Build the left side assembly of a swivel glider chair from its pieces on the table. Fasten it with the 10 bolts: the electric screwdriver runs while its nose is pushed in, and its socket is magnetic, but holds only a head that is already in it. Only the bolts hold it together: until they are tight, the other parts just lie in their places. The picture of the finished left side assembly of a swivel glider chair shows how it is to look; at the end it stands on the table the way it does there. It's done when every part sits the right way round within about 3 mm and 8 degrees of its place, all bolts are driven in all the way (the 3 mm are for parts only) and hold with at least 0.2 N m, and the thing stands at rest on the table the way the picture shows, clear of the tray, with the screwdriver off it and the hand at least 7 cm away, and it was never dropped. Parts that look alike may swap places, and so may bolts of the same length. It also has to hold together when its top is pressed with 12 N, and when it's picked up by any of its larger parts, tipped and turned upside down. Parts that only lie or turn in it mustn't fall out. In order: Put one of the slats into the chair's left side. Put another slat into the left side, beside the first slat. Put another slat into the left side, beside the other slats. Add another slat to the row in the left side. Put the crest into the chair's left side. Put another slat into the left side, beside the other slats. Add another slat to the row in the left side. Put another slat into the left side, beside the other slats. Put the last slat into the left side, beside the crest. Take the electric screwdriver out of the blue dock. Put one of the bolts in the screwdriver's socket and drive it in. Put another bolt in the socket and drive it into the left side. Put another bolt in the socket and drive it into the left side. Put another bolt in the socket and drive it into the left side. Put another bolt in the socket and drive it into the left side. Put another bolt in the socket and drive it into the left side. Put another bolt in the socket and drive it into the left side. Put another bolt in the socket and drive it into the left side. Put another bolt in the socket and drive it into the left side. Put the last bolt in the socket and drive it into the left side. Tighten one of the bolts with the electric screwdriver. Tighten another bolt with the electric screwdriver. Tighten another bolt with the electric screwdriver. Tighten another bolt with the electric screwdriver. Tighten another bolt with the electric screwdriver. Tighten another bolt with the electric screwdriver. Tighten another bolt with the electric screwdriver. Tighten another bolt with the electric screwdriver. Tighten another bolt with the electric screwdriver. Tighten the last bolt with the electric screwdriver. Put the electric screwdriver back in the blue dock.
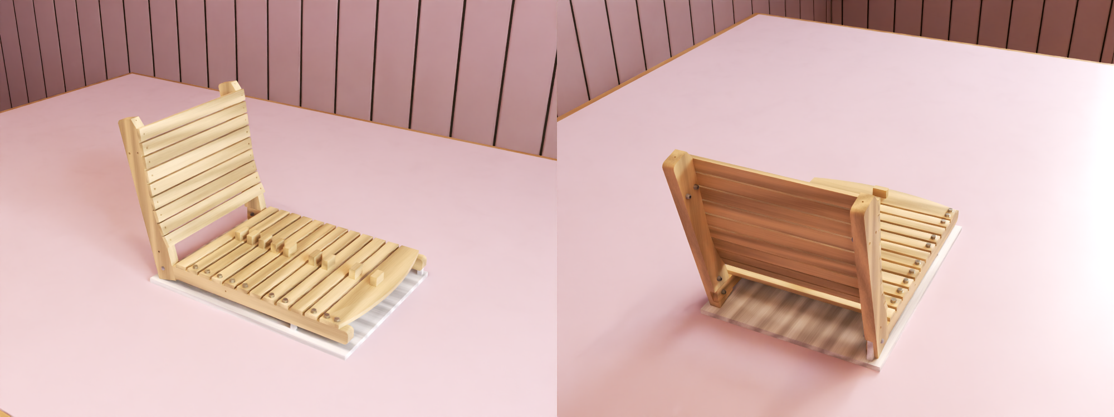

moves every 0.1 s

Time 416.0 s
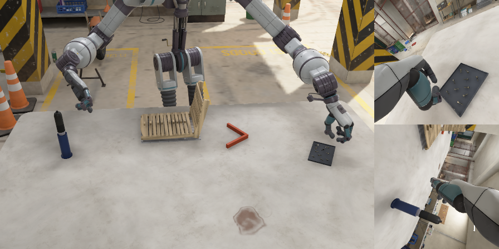C533 R377695582471538412595505470000t583618598i533600630m506605638e383674747 L665730573500600499436501577002t524458633i527426635m509446593e634665708

R488509495501485500500
R488508494500485499500
R489508490500488499500
R492507485500493500500
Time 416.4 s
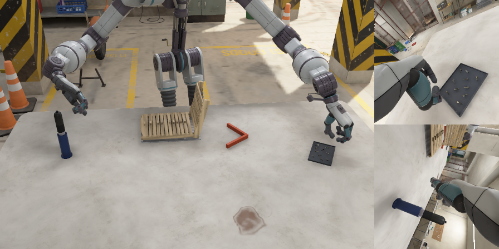C533 R373699578489538408599504489000t583618598i533600630m506605638e377674739 L665730572500600499436501577002t524458633i527426635m509446593e634665708

R495505482
R497506480
R498509480
R498510479
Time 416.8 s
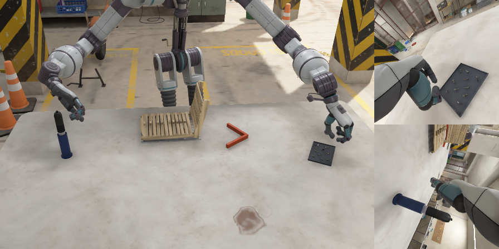C533 R372702569489538408599504490000t583618598i533600630m506605638e374675730 L665730572500600499436501577002t524458633i527426635m509446593e634665708

R498510478
R496510476
R494510475
R492509477e498504475
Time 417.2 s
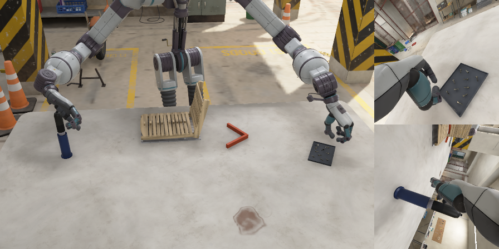C533 R369706559489538408599504490000t583618598i533600630m506605638e373677719 L665730572500600499436501577002t524458633i527426635m509446593e634665708

R491507480i500495498m500495498
R491505485i500492494m500492494
R491503490i500492495m500492494
R492503494t498501500i500493496m500493496
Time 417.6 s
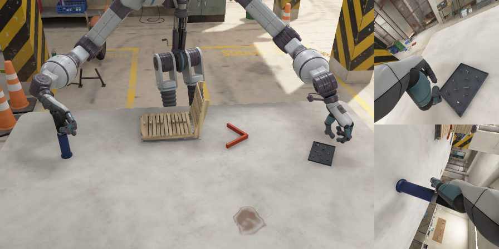C533 R366708553489539408599504490000t583618598i533595625m507596632e372678712 L665731572500600499436501577002t524458633i527426635m509446593e634665708

R493502497t496502499i500493497m500493496
R495502499t495503499i500493496m500492496
Rt494503499i500493496m500493496
Rt494502499m500495496
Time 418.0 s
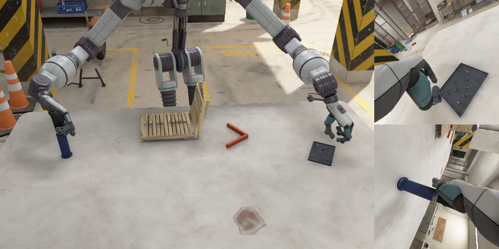C533 R365709552489539408599504490000t577621597i533590622m507587627e372678710 L665731572500600499436501577002t524458633i527426635m509446593e634665708

Ri500494497m500495496
Ri500494496m500494496
Rt498501500i500493496m500494495
R500502500501499501500i500493496m500495495
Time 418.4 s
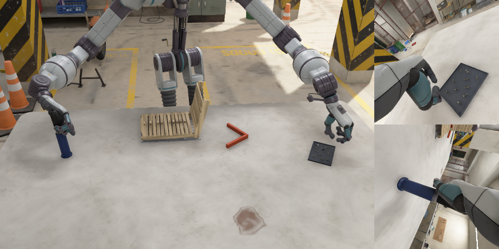C533 R365709552489539409599504489000t573623597i533586619m507580620e372678710 L665731572500600499436501577002t524458633i527426635m509446593e634665708

R503503498502499500500i500496497m500496497
R503503497i500496497m500497497
R502503498m500497497
R502503499i500496497m500497497
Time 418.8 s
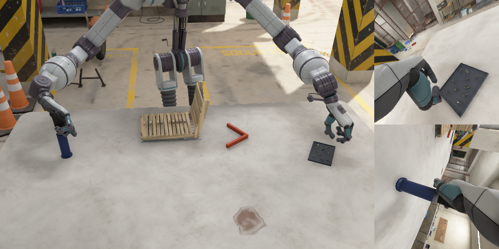C533 R367710550489541409599504490000t572623596i533584617m507575616e371677709 L665731572500600499436501577002t524458633i527426635m509446593e634665708

R502502500m500497497
R500502500t499500500m500497496
R499502499i499496497m500497496
R500502499m501497496
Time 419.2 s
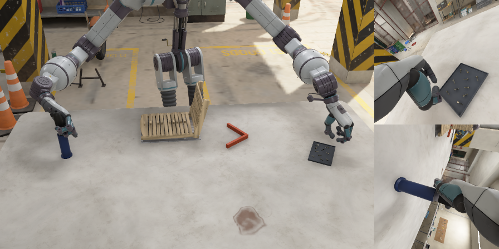C533 R368710549489540409599504490000t571623596i532582615m507572611e371677708 L665731572500600499436501577002t524458633i527426635m509446593e634665708

R501502500i500496497m501497496
R500502500i500497497m500498496
Ri500497497m500498496
Ri500497497m500498496
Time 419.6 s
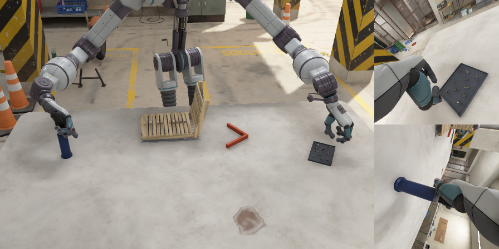C533 R368710548489541409599504490000t571623596i532580612m507569606e371678707 L665730572500600499436501577002t524458633i527426635m509446593e634665708

Ri500497497m500498496
Ri500497497m500498496
Rt503499500m500498496
Rt506498501i500497497m500498496
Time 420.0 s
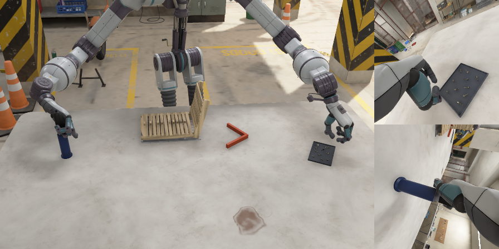C533 R369710548489541409599504490000t572623596i533579611m507566602e371677707 L665731572500600499436501577002t524458633i527426635m509446593e634665708

Rt509496502
Rt510495502i500497497m500499496
Rm500499496
Ri500497497m500499496
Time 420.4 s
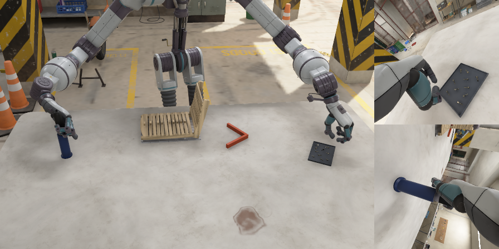C533 R369710548489541409599504489000t581620598i533577610m507565600e371678707 L665731572500600499436501577002t524458633i527426635m509446593e634665708

Rm500499496
Ri500497497m500499496
Rm500499496
Ri500497497m500499496
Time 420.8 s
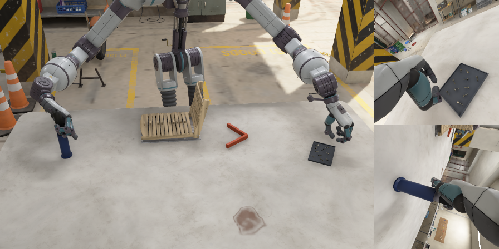C533 R369710548489541409599504489000t581619598i533576610m507563599e371678707 L665731572500600499436501577002t524458633i527426635m509446593e634665708

Rm500499496
Rm500499496
Ri500497497m500499496
Rm500499496
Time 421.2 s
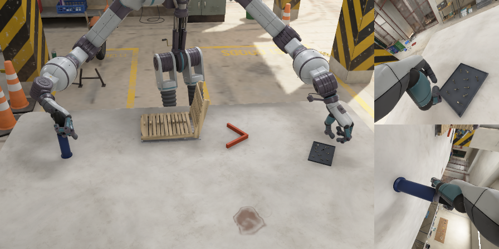C533 R369710548489541409599504489000t582619597i533575609m507562598e371677707 L665731572500600499436501577002t524458633i527426635m509446593e634665708

Rm500499496
hold
Rm500499496
Ri500497497
